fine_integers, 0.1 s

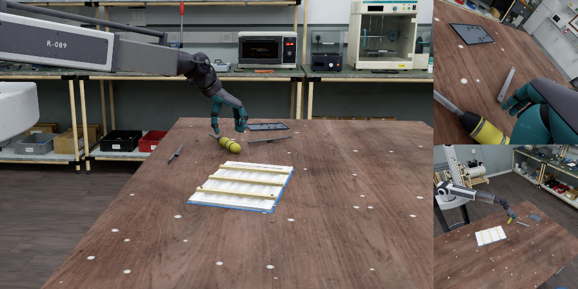R 556 561 826, 0 0 -100, 88 48 0, 56, tips 15 12 122, 21 83 123, 4 83 123, -13 84 120, -28 85 106. Base. Camera 647 -892 1165, -8 96 -26, 100 8 0
55634,56149,82592,-16027,-27008,62,5592,1494,1236,12217,2105,8335,12317,387,8319,12305,-1275,8351,11955,-2753,8476,10562,0,0,0

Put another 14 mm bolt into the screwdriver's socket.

55610,56150,83215,-16027,-27009,62,5576,1497,1212,12216,2098,8254,12297,391,8340,12307,-1270,8397,11953,-2739,8476,10518,0,-2,0
